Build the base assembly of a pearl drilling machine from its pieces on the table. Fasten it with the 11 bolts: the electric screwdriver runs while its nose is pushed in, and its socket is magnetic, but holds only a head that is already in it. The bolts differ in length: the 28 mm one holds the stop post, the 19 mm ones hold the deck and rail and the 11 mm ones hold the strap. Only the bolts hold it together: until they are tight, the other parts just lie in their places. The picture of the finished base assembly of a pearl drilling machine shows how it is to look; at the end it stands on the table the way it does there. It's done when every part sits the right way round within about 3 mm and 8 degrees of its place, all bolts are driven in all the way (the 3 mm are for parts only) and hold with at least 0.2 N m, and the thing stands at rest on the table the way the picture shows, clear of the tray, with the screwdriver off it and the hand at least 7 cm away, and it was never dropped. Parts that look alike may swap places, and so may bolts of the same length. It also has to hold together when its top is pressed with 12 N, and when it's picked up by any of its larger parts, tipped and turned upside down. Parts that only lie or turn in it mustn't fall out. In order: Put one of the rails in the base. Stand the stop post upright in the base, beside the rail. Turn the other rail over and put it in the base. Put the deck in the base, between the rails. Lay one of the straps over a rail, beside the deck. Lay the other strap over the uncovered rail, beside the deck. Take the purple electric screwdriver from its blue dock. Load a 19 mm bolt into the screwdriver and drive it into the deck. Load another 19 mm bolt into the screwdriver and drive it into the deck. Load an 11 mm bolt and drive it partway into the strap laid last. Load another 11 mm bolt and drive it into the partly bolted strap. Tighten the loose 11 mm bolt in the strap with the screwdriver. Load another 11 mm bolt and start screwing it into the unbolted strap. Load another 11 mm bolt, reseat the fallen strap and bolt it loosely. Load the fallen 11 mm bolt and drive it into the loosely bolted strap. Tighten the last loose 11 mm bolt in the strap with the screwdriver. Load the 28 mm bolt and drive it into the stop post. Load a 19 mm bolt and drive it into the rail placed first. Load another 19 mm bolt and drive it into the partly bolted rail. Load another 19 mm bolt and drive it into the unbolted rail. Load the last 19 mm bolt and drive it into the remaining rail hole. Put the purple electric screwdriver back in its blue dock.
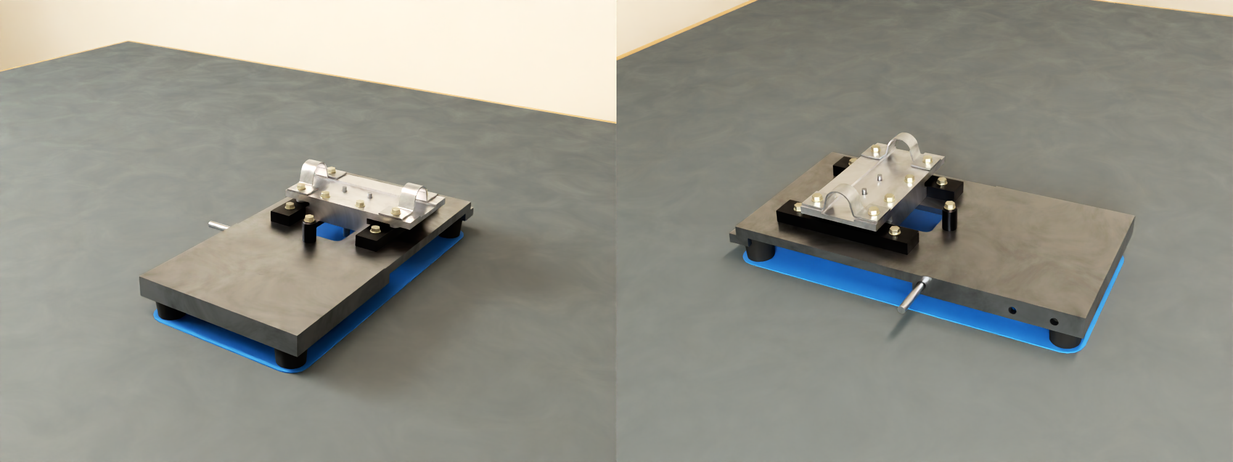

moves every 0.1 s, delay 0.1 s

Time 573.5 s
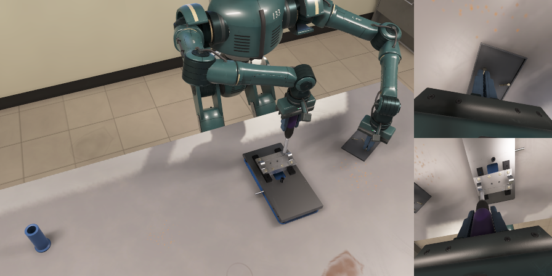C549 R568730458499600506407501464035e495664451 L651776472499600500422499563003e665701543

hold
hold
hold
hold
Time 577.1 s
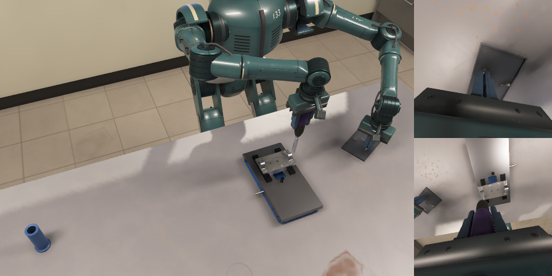C549 R573718446497600507407500464035e500660453 L651776472499600500422499563003e665701543

R501517497e502505499
R500512499
R500505500
hold
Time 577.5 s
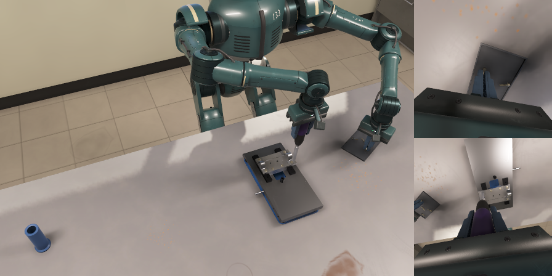C549 R574725445498600507407500464035e501664452 L651776472499600500422499563003e665701543

hold
R500500500
hold
hold
R500499500
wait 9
R499503501
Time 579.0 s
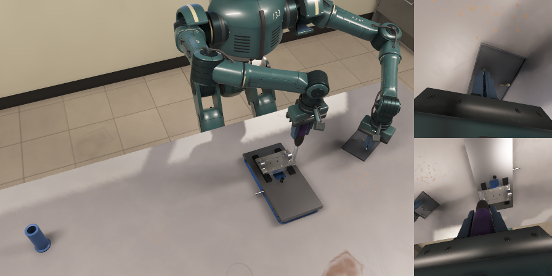C549 R573725445498600507407500464035e501664452 L651776472499600500422499563003e665701543

R498509503
R498511503
R499508501
R500506501
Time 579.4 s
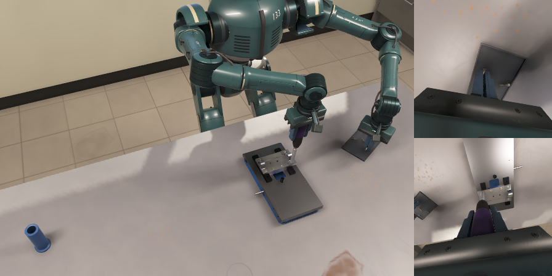C549 R573728445498600506407500464035e500665451 L651776472499600500422499563003e665701543

R500507501
R499505501
R499505501
R499505501
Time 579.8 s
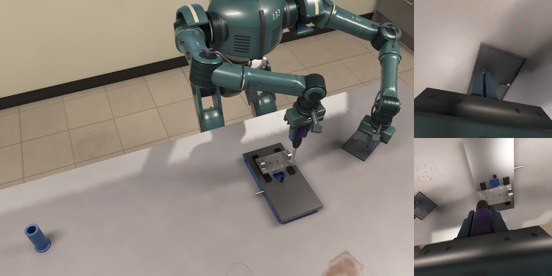C549 R573729446498600506407500464035e500666451 L651776472499600500422499563003e665701543

R499506501
hold
hold
hold
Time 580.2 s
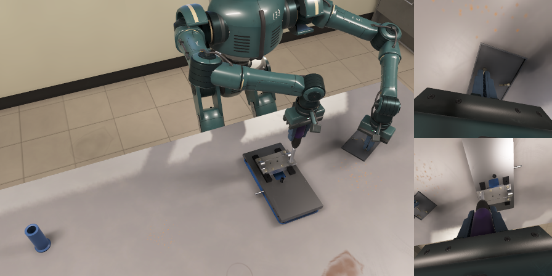C549 R572729446498600506407501464035e500666451 L650776472499600500422500563003e665701543

hold
Re499520496
hold
R499505500
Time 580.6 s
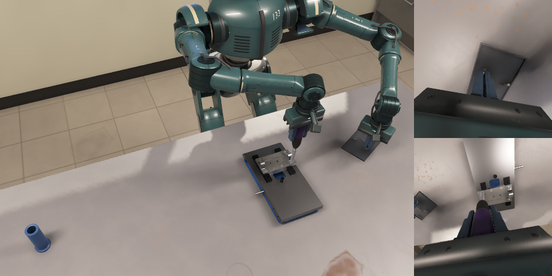C549 R573730446499600506407501464035e499669450 L650776472499600500422499563003e665701543

R499505500
hold
R499505500
R499506500
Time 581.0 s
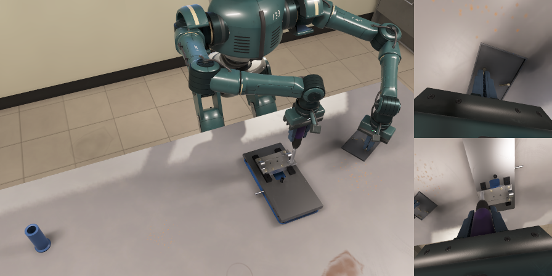C549 R573730446499600506407501464035e499671450 L651776472499600500422499563003e665702543

hold
hold
R499506500
hold
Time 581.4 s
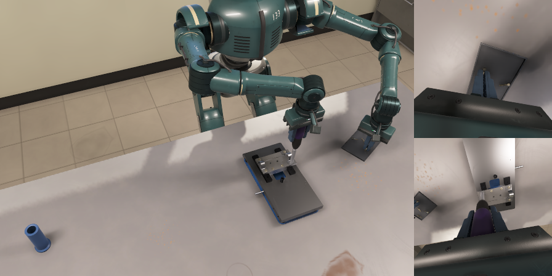C549 R573730446499600506407501464035e499671450 L651776472499600500422499563003e665702543

hold
hold
R498506500
hold
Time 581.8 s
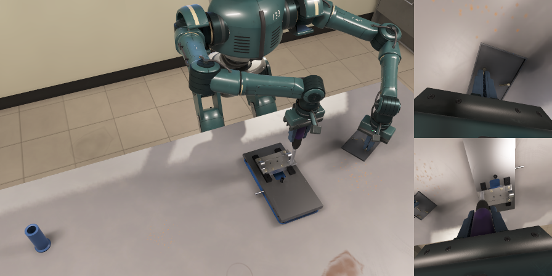C549 R573730446499600506407501464035e499671450 L651776472499600500422499563003e665702543

hold
R499506501
hold
hold
hold
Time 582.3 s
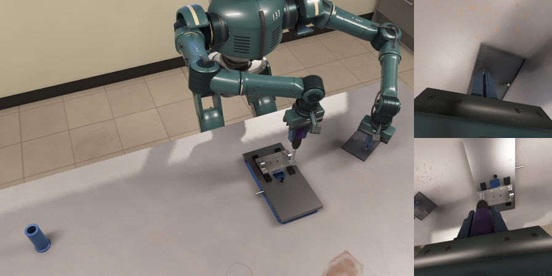C549 R573730446499600506407501464035e499671450 L651776472499600500422499563003e665702543

hold
hold
hold
hold
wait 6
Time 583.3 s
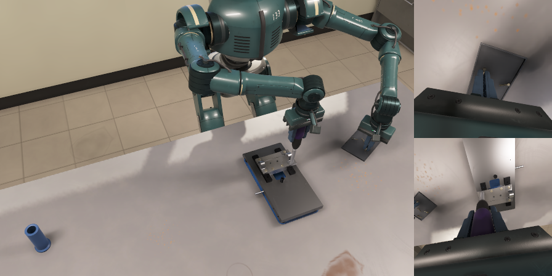C549 R573730446499600506407501464035e499671450 L651776472499600500422499563003e665702543

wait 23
R498501500 L500497500
R498493499 L500493500
R500482500 L495487499498502504500
R503469503 L488483498496503509500
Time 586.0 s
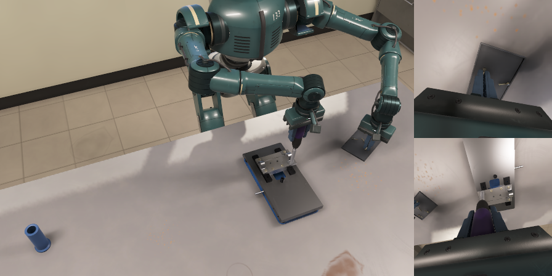C549 R573729446499600506407501464035e499670450 L651774472499600500422499563003e665701544

R510459511 L476479497492506517500
R516456517 L463476495487509525500
R519458520 L452474493483510530500
R520462520 L446475492480511534500
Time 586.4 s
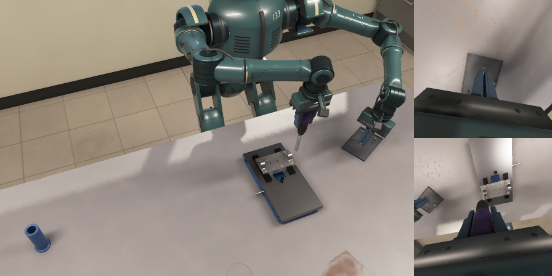C549 R576714450498600507407500464035e503663453 L640765471475596490430490570003e667700549

R519474519 L443476492477511535500e499511517
R516487517 L443477492475510535500
R511499511 L445478491475508534500
R505506505 L447481490475507533500
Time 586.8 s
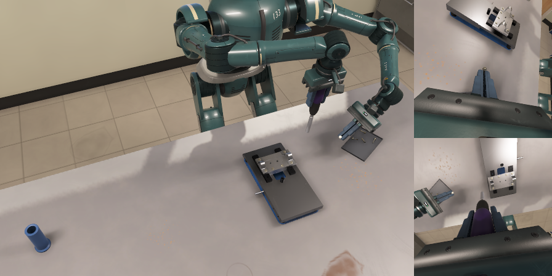C549 R584702458497600506407500464035e511657457 L617754467430565470449485585003e667705557

R501506501 L452483490477505529500
R500503500 L457487491480503524500
L464490492485501518500
L472493492491500511500
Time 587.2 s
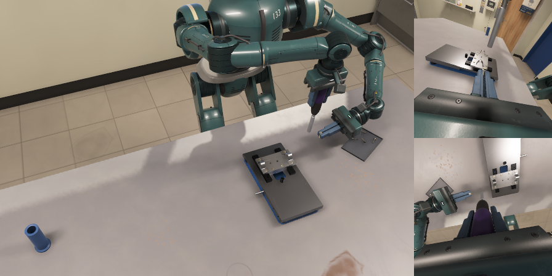C549 R585704459498600507407500464035e512658457 L596747463409518462461496592003e660721556

L478495493495500506500
L483498495
L490499497
hold
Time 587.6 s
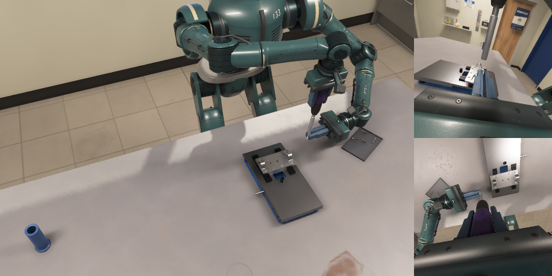C549 R585704459498600507407500464035e512658457 L586745460408504461461500592003e655728553

L499500499
hold
hold
hold
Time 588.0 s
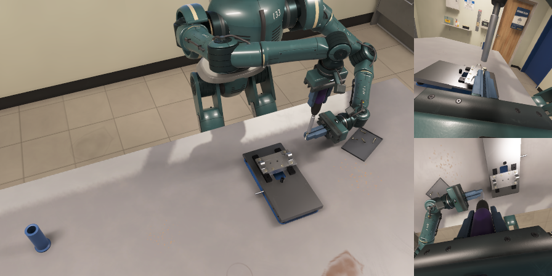C549 R585704459498600507407500464035e512658457 L585744460408504461461500592003e655728552

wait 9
R500501502
R499504505
R499506505
R500505502
R500504500
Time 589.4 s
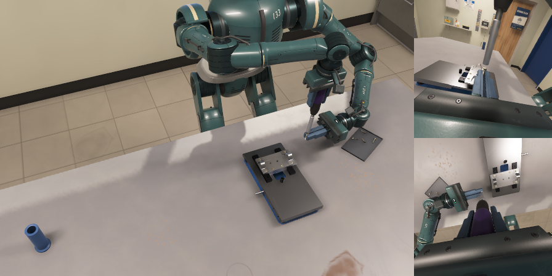C549 R585706461498600507407500464035e512659457 L585744460408504461461500592003e655728552

R499504500
R499504500
R499503499
R500503500
